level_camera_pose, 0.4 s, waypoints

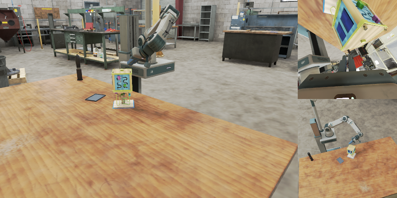R -106 240 1223, -64 55 54, -76 -33 -57, 6. Base. Camera 1231, 0 35 94, 100 0 0
R474560556436555554424467443006 B500500500

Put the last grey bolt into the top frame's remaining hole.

R474561556436555554424467443005
